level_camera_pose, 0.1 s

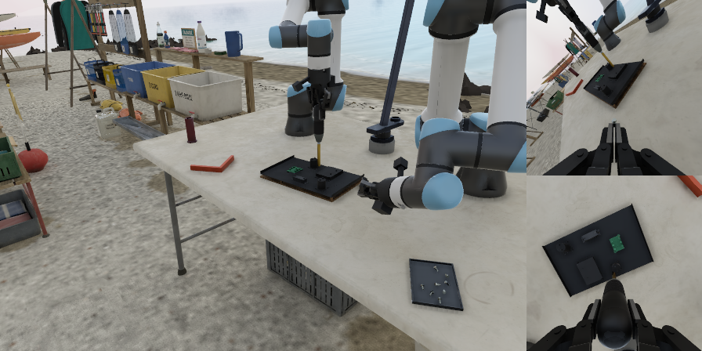R 172 366 1314, 0 100 0, -39 0 92, 36. L 250 496 940, -35 42 84, 80 60 4, 2. Camera 590, -2 41 91, 100 6 0
R543591579500600500461500592036 L563624485465542584580560504002

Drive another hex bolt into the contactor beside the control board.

R543593579500600500461500592021 L561624492463528589586545522000
